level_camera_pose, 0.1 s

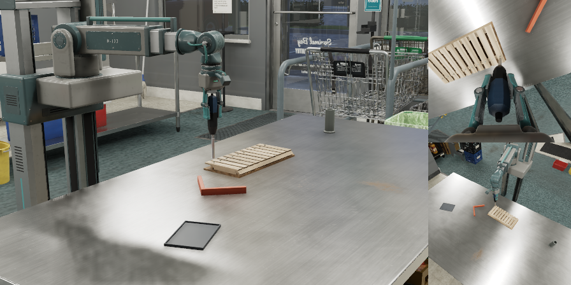R -11 388 1892, 1 100 1, -86 1 -51, 30. Base. Camera 578, 0 25 97, 100 1 0
R497597723501600501414501449030 B500500500

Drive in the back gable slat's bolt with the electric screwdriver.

R498597722501600501414501449020
